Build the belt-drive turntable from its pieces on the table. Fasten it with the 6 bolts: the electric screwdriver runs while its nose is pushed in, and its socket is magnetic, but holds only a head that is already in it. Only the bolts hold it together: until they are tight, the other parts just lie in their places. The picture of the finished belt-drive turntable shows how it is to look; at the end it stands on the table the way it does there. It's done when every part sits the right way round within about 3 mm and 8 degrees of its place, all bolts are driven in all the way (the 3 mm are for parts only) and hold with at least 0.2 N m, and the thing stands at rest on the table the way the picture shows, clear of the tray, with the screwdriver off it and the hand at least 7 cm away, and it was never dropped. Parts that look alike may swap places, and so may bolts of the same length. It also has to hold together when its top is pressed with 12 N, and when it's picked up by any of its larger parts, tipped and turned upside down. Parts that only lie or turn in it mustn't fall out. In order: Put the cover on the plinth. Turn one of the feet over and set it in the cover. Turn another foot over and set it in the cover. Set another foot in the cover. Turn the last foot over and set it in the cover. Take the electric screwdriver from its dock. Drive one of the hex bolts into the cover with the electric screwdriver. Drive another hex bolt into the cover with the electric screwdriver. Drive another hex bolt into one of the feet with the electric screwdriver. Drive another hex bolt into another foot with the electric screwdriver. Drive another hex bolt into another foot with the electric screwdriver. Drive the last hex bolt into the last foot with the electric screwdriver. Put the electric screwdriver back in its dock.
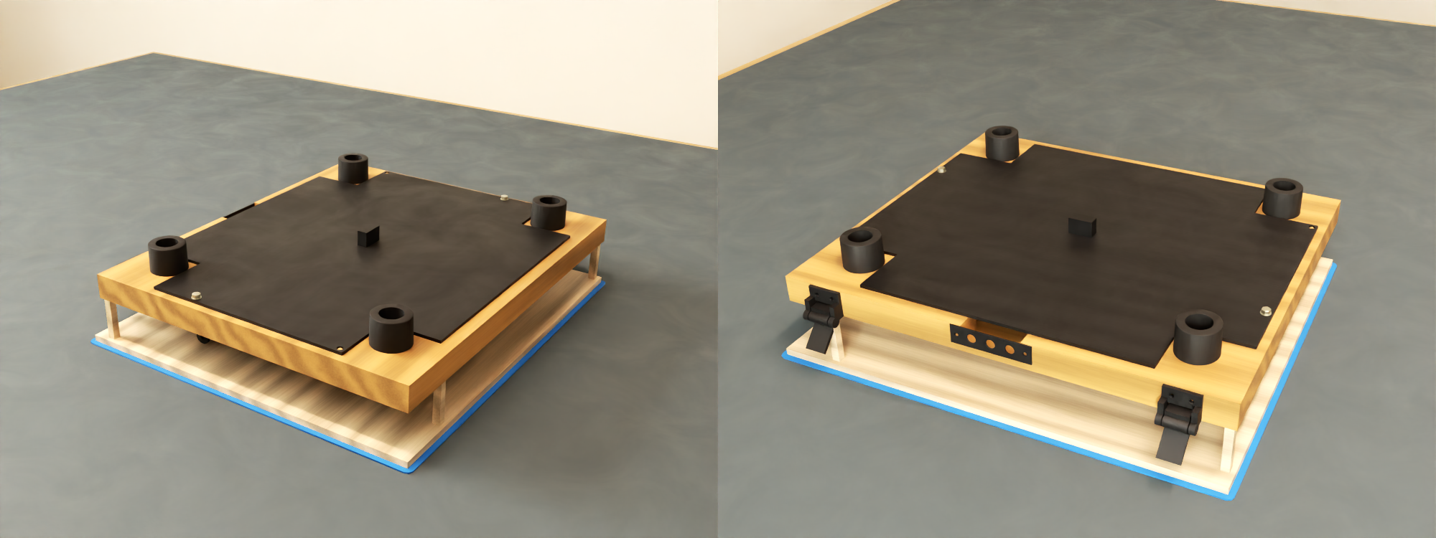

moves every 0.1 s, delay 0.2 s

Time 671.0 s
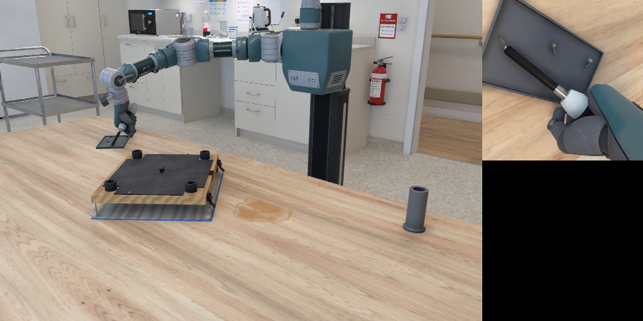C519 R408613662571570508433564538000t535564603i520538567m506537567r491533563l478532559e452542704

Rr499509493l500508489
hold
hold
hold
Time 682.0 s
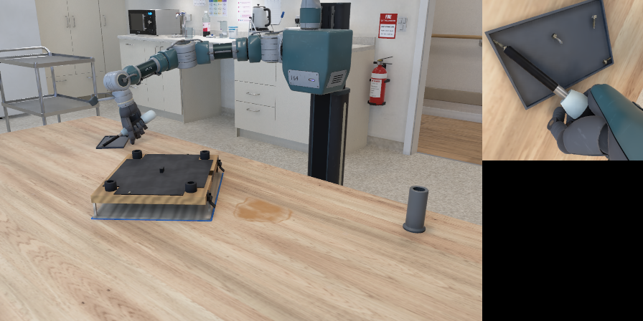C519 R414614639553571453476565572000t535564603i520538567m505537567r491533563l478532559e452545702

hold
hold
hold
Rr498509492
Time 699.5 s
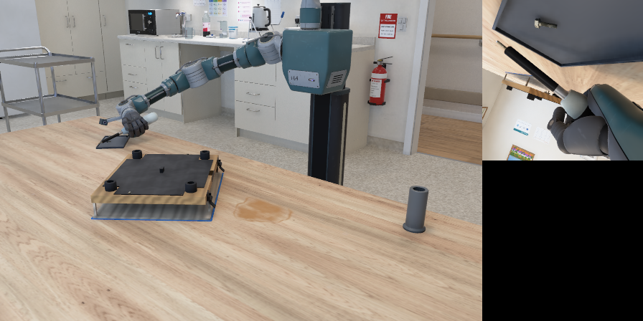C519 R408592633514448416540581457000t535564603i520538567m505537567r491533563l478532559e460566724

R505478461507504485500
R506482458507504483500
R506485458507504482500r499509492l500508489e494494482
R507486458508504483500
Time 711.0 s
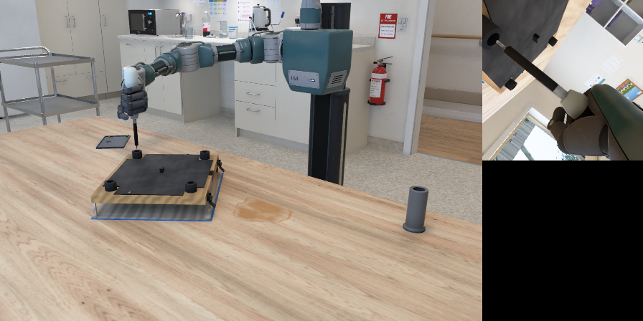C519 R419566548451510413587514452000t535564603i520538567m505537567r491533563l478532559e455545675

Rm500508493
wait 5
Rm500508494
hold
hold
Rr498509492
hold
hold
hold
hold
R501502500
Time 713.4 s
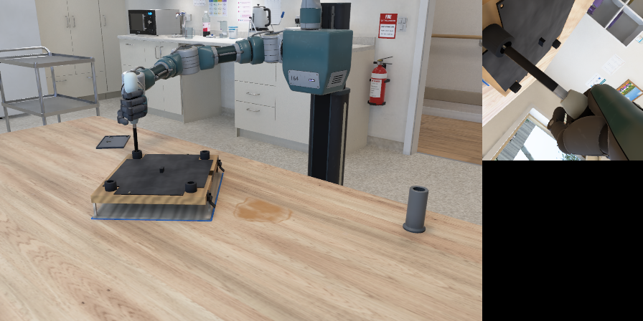C519 R419570548451510413587514452000t535564603i520538567m506537567r491533563l478532559e455548675

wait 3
Rm500508493
hold
hold
Rr499509493
hold
hold
R502499500
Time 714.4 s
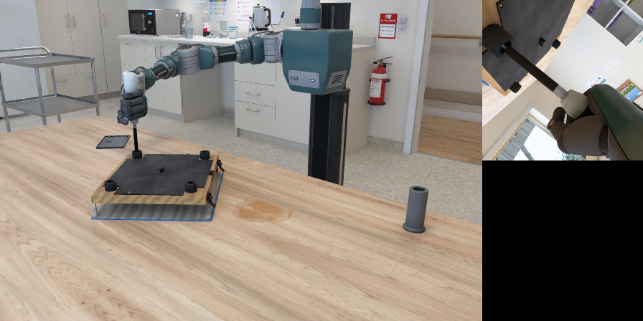C519 R419570548451510413587514452000t535564603i520538567m506537567r491533563l478532559e455548675

R502500500
R502501499r498509492
R502502500
R503502500
R503502500
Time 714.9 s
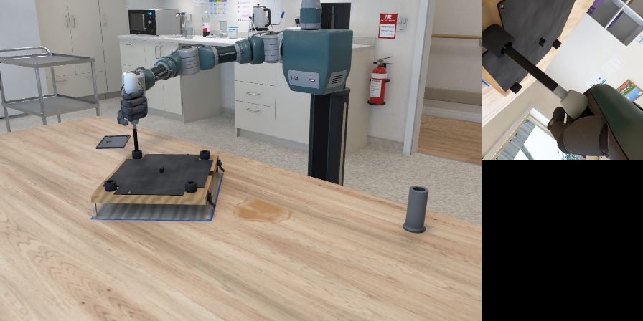C519 R419571548451510413587514452000t535564603i520538567m506537567r490533563l478532559e455548674

R502501500
R502501500
hold
Rr499509492
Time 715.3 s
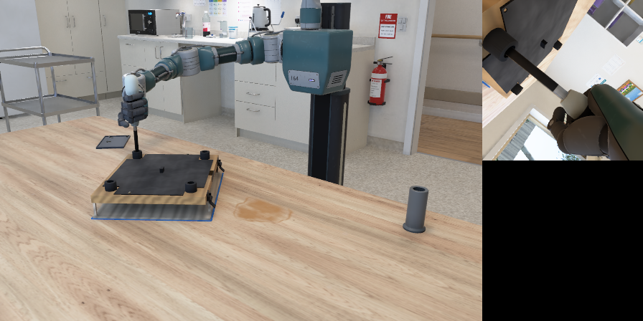C519 R419572548451510413587514452000t535564603i520538567m506537567r490533563l478532559e455549674

R502498501
hold
Rl500508488
hold
Rm499508494
hold
Rr500509493l500508489
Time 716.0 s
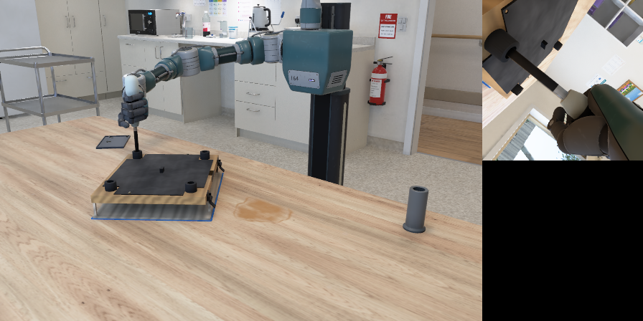C519 R419572548451510413587514452000t535564603i520538567m505537567r491533563l478532559e455549674

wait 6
R501499501r499509492
R501500501m500508493
R501501500
hold
R501500500i500508491
R501499500
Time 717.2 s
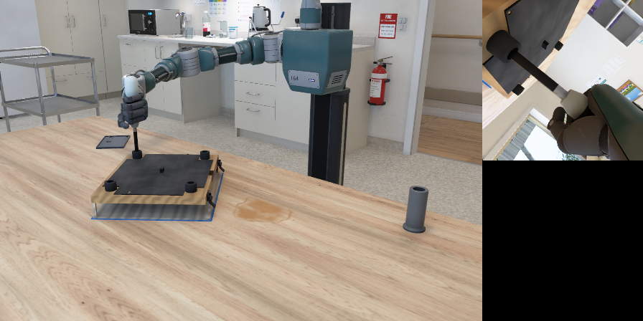C519 R419573548451510413587514452000t535564603i520538567m505537567r491533563l478532559e456549674

R503499499r498509493
hold
Rm500508494
R501499500l501508489
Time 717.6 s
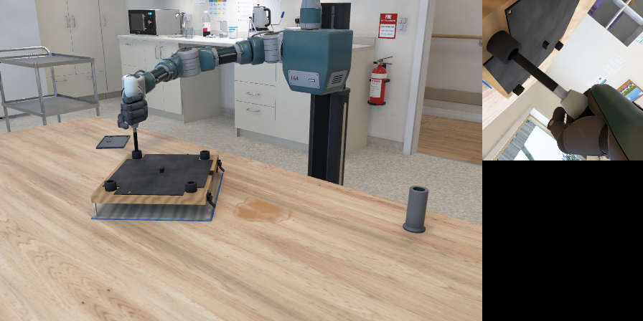C519 R419573548451510414587514452000t535564603i520538567m505537567r490533563l478532559e456549674

R500499499
hold
R501499500r499509492
R501499501
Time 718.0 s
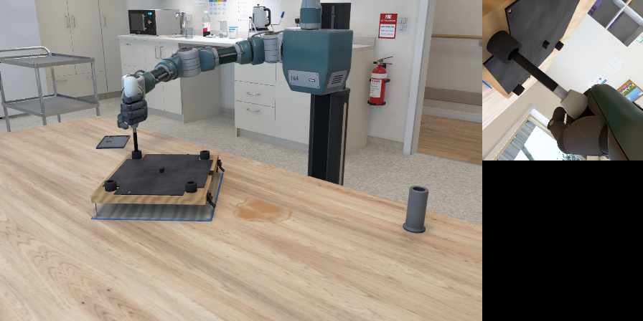C519 R419573547451510414587514452000t535564603i520538567m505537567r490533563l478532559e456549673

R501499502i501508490e500498499
R501499503
R502499503
R503499502r500509493
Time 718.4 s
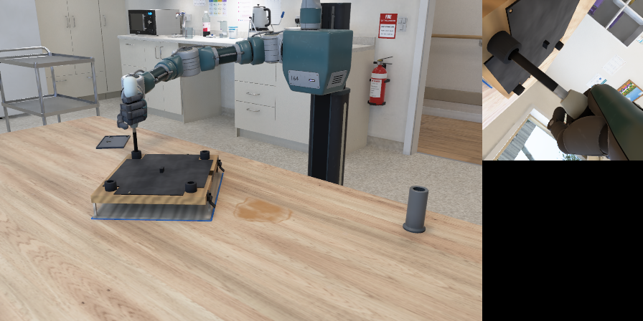C519 R419573548451510413587514452000t535564603i520538567m505537567r490533563l478532559e456549673

hold
R503499500
R503499500
R503499499
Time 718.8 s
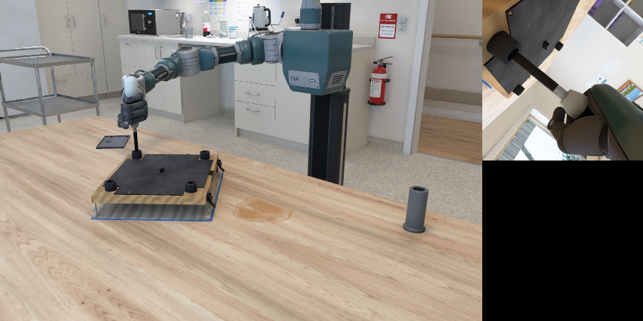C519 R419573548451510414587514452000t535564603i520538567m506537567r491533563l478532559e455549674

Rr499509492
R502499500
R501499501
R500499501
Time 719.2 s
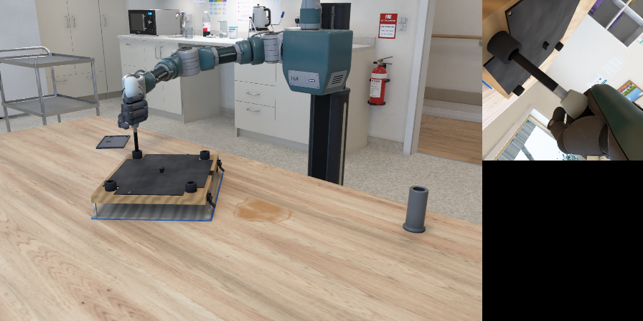C519 R419573548451510413587514452000t535564603i520538567m506537567r491533563l478532559e455549674

R500500501
R500501500
hold
R500502500r498509492l500508490
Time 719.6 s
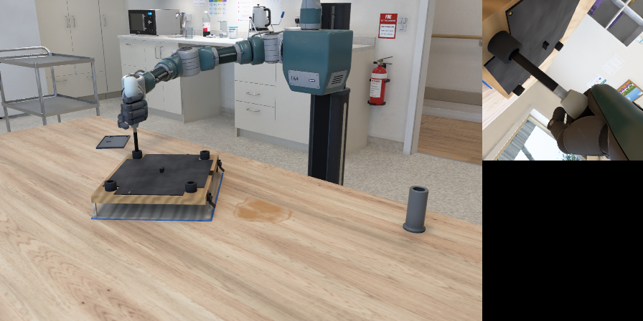C519 R419573548451510414587513452000t535564603i520538567m506537567r491533563l478532559e456549674

R501502500
hold
R501502500
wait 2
R501502500
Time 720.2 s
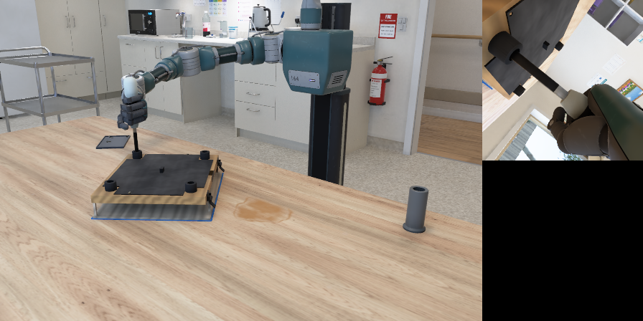C519 R419573548451511414587513452000t535564603i520538567m505537567r490533563l478532560e456549673

hold
R502503500r500509493
Rl500508489
R502503500m500508493
R501503500
Rr499509492
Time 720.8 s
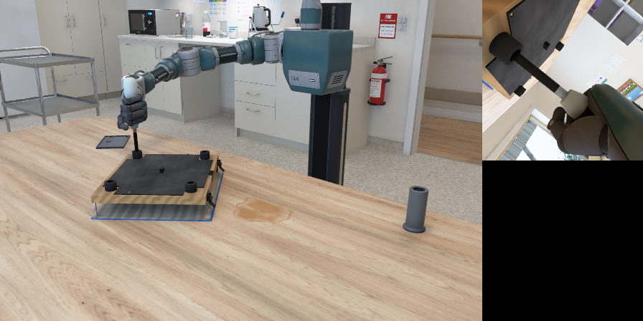C519 R419574548451511414587513452000t535564603i520538567m506537567r491533563l478532559e456549673

R501504500
hold
R502503500
hold
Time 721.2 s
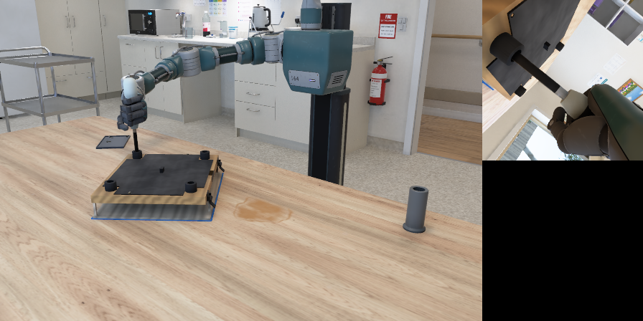C519 R418574548451512414587513452000t535564603i520538567m506537567r491533563l478532559e456549673

hold
R502503500
hold
R501503500i501508490
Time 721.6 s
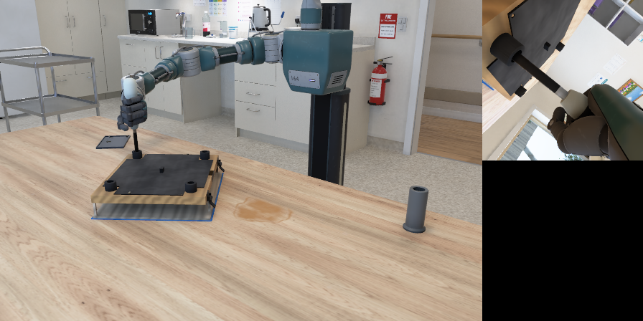C519 R419574548451512414587513452000t535564603i520538567m506537567r491533563l478532559e456549673

hold
R501504501
hold
hold
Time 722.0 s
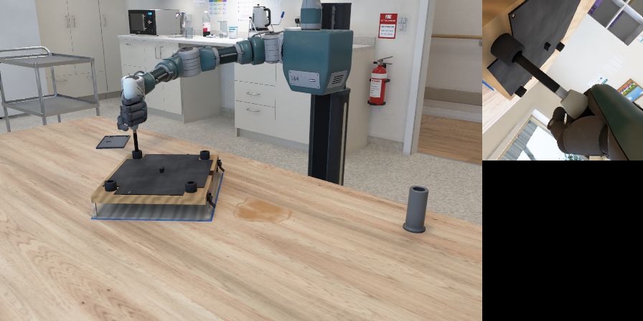C519 R419574548451512414587513452000t535564603i520538567m506537567r491533563l478532559e456549673

R501503500
R501504500l501508489
R502504500
hold
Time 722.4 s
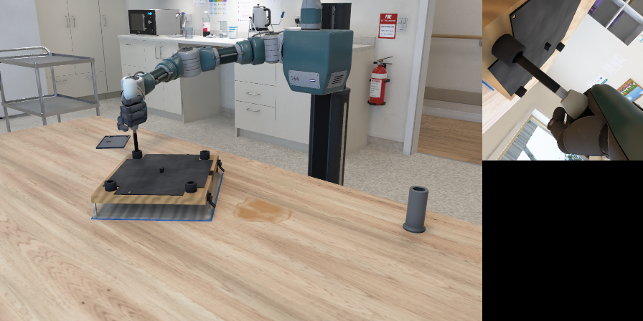C519 R418575548451512414587513452000t535564603i520538567m506537567r491533563l478532559e456549672

R502504500
hold
hold
Rr498509492l500508489
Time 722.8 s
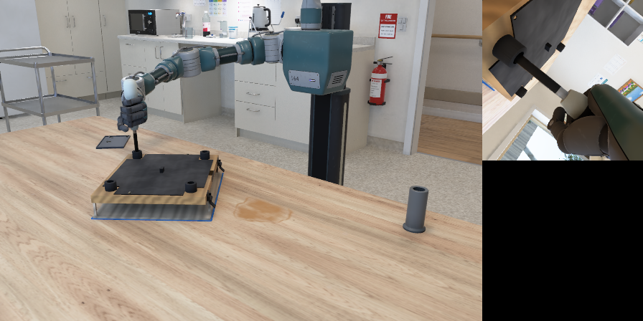C519 R419575548451512414587513452000t535564603i520538567m506537567r491533563l478532559e456550672

hold
hold
hold
Rr499509492
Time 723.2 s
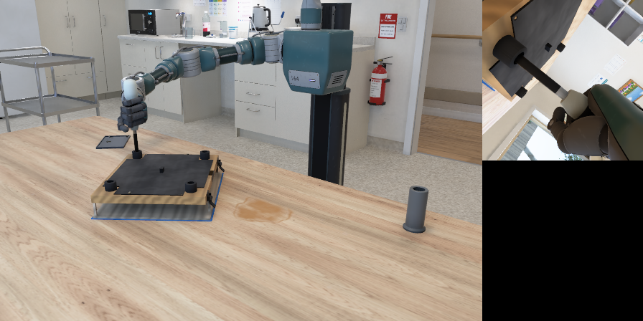C519 R419575548451512414587513452000t535564603i520538567m506537567r490533563l478532559e456550672

hold
hold
hold
hold
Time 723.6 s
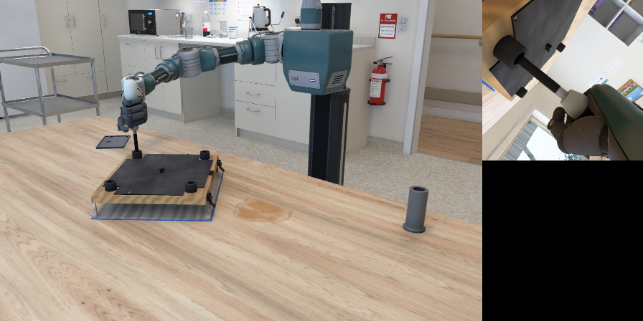C519 R419575548451512414587513452000t535564603i520538567m506537567r490533563l478532559e456550672

hold
Rm499508494r500509492
hold
hold
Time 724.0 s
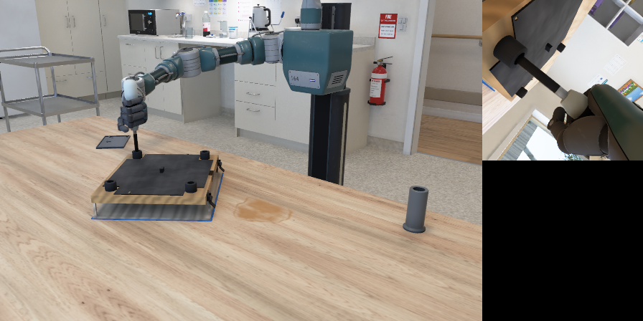C519 R419575548451512414587513452000t535564603i520538567m505537567r491533563l478532559e456550672

hold
hold
R502503500
hold
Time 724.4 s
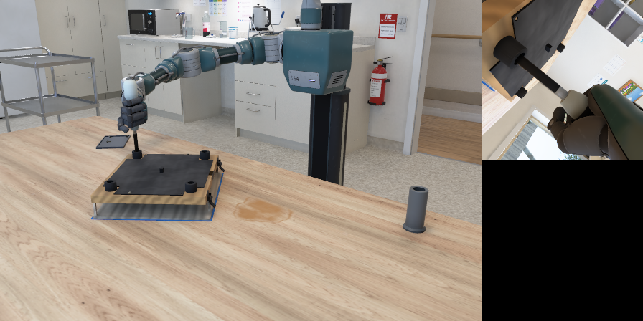C519 R419575548451512414587513452000t535564603i520538567m505537567r491533563l478532560e456550672

Rr499509492
Rm500508493
hold
hold
hold
hold
Rm500508493l500508488
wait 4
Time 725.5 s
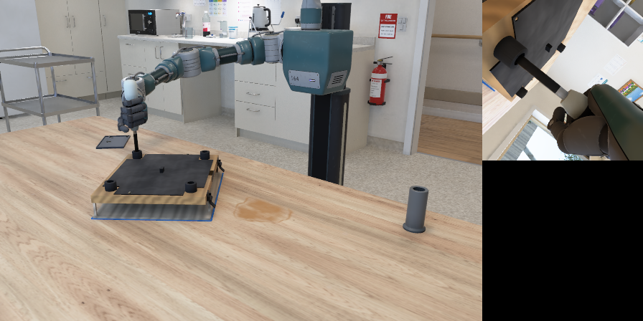C519 R419575548451511414587513452000t535564603i520538567m506537567r491533562l478532559e456550672

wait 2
Rl501508489
Ri500508489
Rm501508493
hold
R502501501
R503498501m500508494
R503495501
R503493501i501508490
R502488501
R502482501r498509493
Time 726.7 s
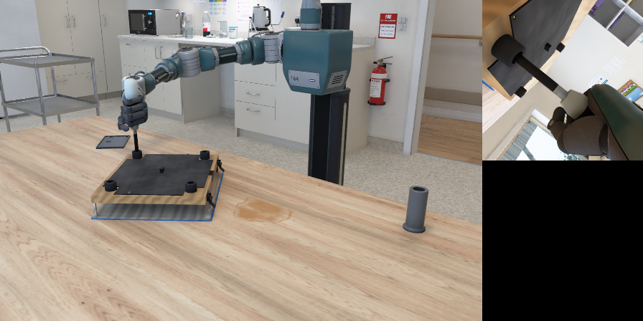C519 R419574548451511414587514452000t535564603i520538567m506537567r491533563l478532559e456549673

R503480501m499508494
R503483501
R502488500
R502494500
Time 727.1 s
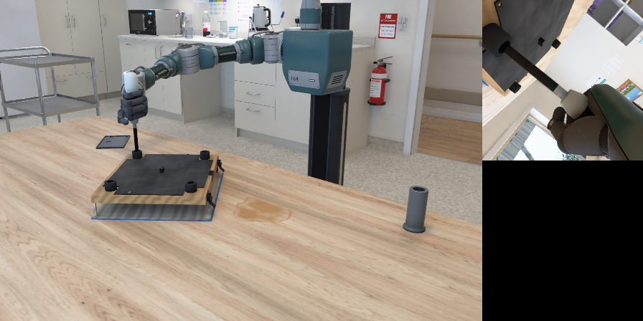C519 R419568548451510414587514452000t535564603i520538567m505537567r490533563l478532559e455545675

Rl500508489
Rr499509492
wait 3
Rr500509493
hold
hold
Rm500508493
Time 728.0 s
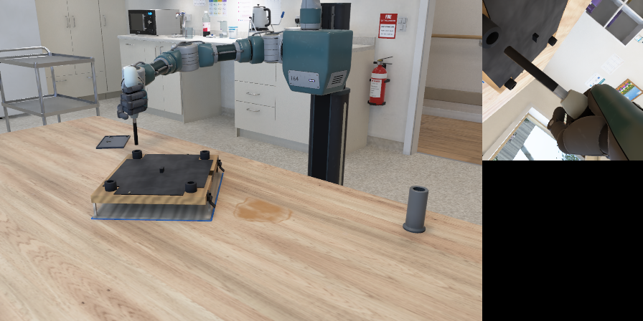C519 R419566548451510413587514452000t535564603i520538567m506537567r490533563l478532559e455545675

hold
hold
hold
Rr499509492
hold
hold
hold
hold
hold
hold
Rm500508494
Rr498509493
hold
hold
hold
hold
Rr499509492
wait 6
Rr500509493
hold
hold
hold
hold
hold
Rr499509492
Ri501508491
hold
hold
hold
hold
hold
Ri500508490
Rr498509492
hold
Rm499508493
hold
hold
hold
Rl501508489
Rr499509493
hold
Ri501508490
Rm500508494r500509492
hold
hold
hold
Rm500508493
hold
hold
hold
hold
Rr499509492
Rl500508490
hold
hold
Rr498509493
hold
hold
hold
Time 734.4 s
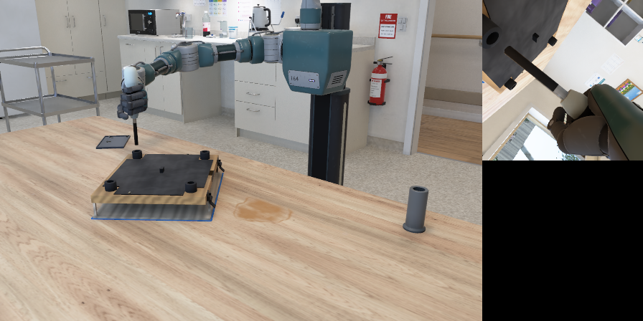C519 R419566548451510413587514452000t535564603i520538567m506537567r491533563l478532560e455545675

Rr499509492
hold
Rl500508489
hold
hold
Rm500508494
hold
Rr500509492
hold
hold
hold
Rr499509492
hold
hold
hold
hold
hold
hold
hold
Rm500508493
hold
hold
hold
Rr498509492l501508488
hold
hold
Rr499509492
hold
Rl500508489
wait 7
Rm499508493
hold
hold
hold
hold
Rr500509493
Rm500508494
hold
hold
hold
Rr499509492
hold
hold
hold
hold
hold
hold
Ri501508489
hold
Rr498509492
hold
hold
Rm500508493
Ri500508490
hold
Rr499509493
hold
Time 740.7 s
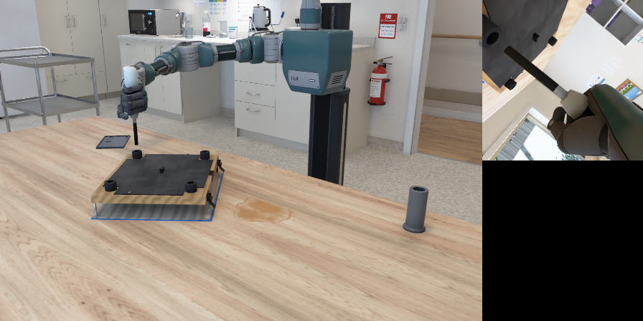C519 R419566548451510413587514452000t535564603i520538567m506537567r491533563l478532559e455545675

hold
hold
hold
Ri501508490m500508494
Rr500509492
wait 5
Rr499509493l501509490
hold
hold
Rl500508489
hold
hold
hold
hold
Rr498509492
hold
hold
Rr499509492
R502498500
R502492500
R502484500
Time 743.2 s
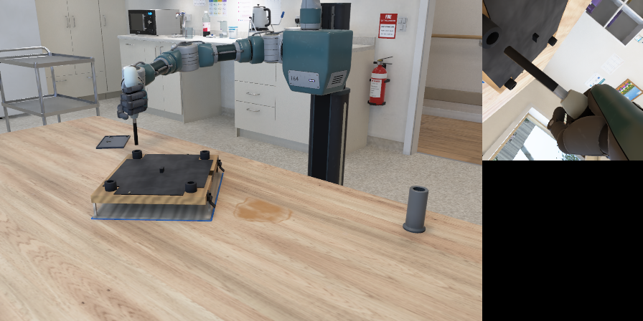C519 R419566548451510413587514452000t535564603i520538567m506537567r490533563l478532560e455545675

R501481501l500508489
R501484501
R501490501
hold
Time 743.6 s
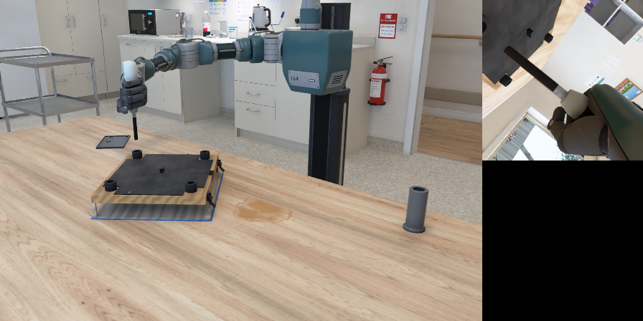C519 R419560548451510413587514452000t535564603i520538567m506537567r490533563l478532560e455541675

hold
Rm500508493
hold
hold
Rr500509492
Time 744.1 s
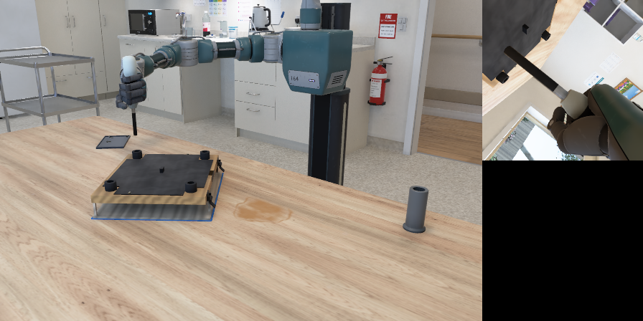C519 R419559548451510413587514452000t535564603i520538567m506537567r491533563l478532560e455540675

hold
B500498501
B500494504
Rr499509492 B499488507
B498483510
B498478513
Rm499508493 B498474516
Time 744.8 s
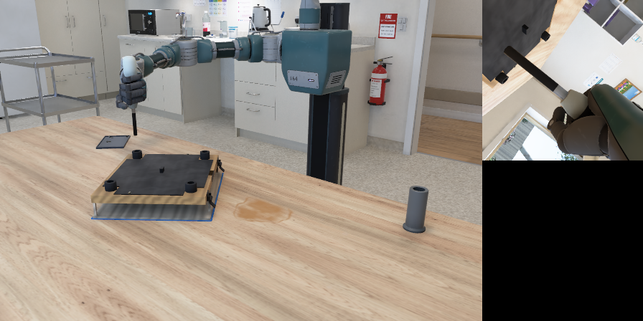C519 R419559548452510413588514454000t535564603i520538567m506537567r491533563l478532560e452540676

B498469519
B497465522
B497461524
Rl500508488 B497458526
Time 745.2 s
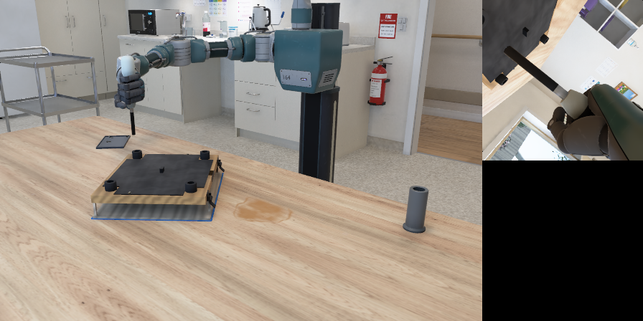C519 R418559550457510410590514459000t535564603i520538567m505537567r491533563l478532560e444540679

B497454528
B496451531
B496448532
Rr498509492 B496446533
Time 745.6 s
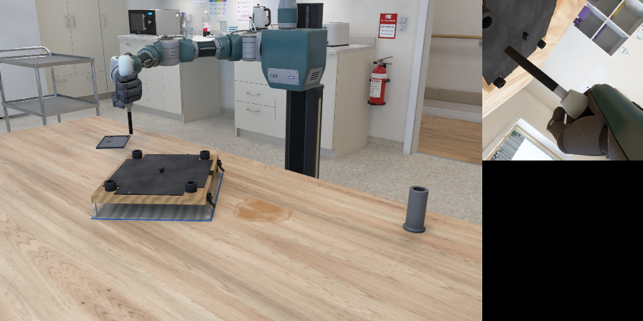C519 R416559551464510407593514465000t535564603i520538567m505537567r491533563l478532559e431540682

B496444534
Rm500508494l500508489 B496443535
B496442536
B496441537
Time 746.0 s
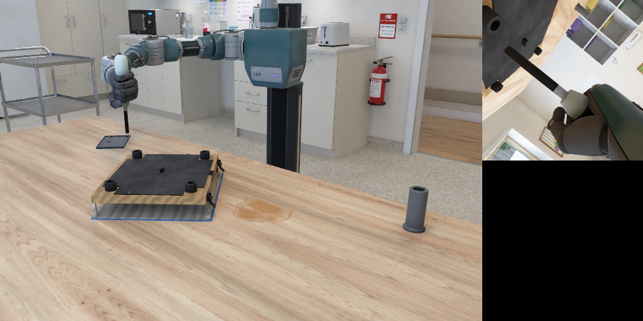C519 R414559553473510404596514475000t535564603i520538567m505537567r490533562l478532559e416540685

B497441537
Rr499509493 B497441536
B496442535
B496443535
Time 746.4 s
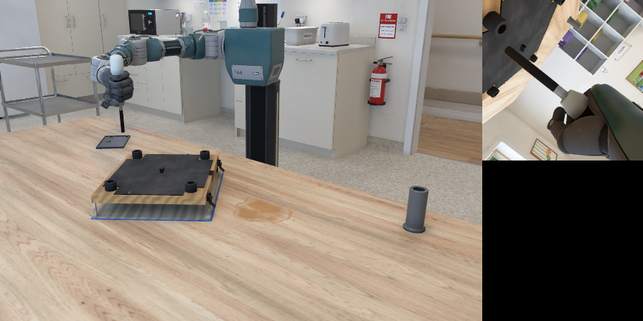C519 R412559555485510402598514487000t535564603i520538567m505537567r490533563l478532559e399540686

B496445534
B496447533
Rr500509492 B496449532
Ri500508491l501508489 B497452530
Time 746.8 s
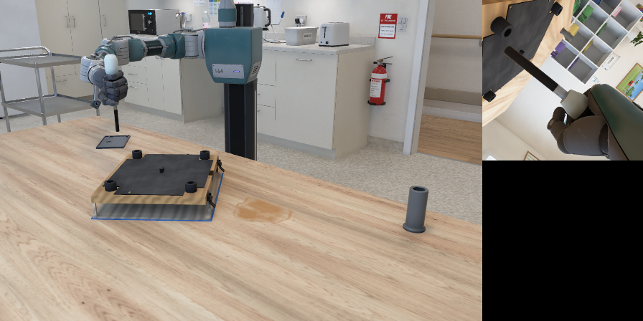C519 R410559557494510401599514495000t535564603i520538567m505537567r490533563l478532559e384540686

B497455528
Rm500508494 B497459525
B497462523
B497466521
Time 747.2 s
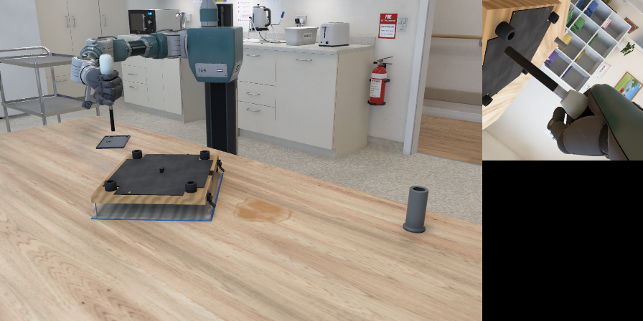C519 R407559557503510401599514504000t535564603i520538567m505537567r491533563l478532559e371540684

B498471518
Rr499509493 B498476515
B498480512
Ri501508490 B498485510
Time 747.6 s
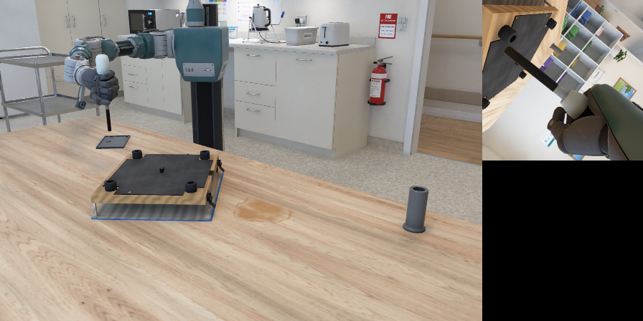C519 R406559558509510401599514510000t535564603i520538567m505537567r491533563l478532559e362540683

Rm500508493l500508489 B499490507
B500495503
hold
hold
